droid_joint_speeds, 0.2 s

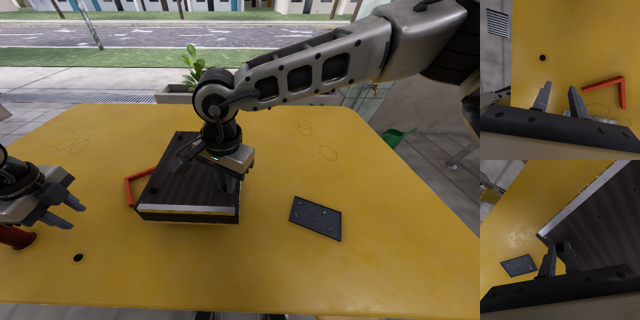R joints 111 8 -106 105 -72 73 -60, 343 33 180, -1 0 -100, 50 87 0, 16. L joints 80 97 -88 126 -94 83 -61, 295 400 122, 1 0 -100, 100 0 1, 33. Torso joints 370. Base. Head 0 45. Camera 121 0 486, 71 0 -71, 0 -100 0

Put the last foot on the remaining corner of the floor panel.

[0.04, -0.02, -0.06, 0.00, 0.03, -0.06, -0.01, 0.89, -0.29, 0.53, -0.31, 0.12, -0.24, -0.55, -0.37, 0.70, 0.008, 0.000, 0.000, 0.00, 0.00, 0.00]
